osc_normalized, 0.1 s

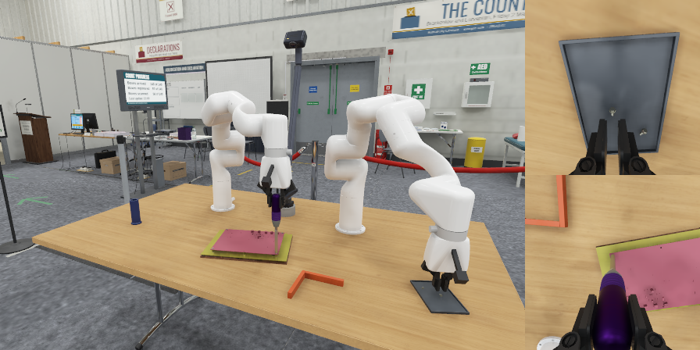R 446 152 222, 2 1 -100, 10 -99 -1, 31. L 431 657 43, -10 -4 -99, 31 -95 0, 11. Camera 1371 569 547, -87 -44 -23, -45 89 -1

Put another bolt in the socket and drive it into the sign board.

[0.000, 0.000, 0.000, 0.000, 0.000, 0.000, 1.00, 0.000, 0.000, 0.000, 0.000, 0.000, 0.000, 0.75]
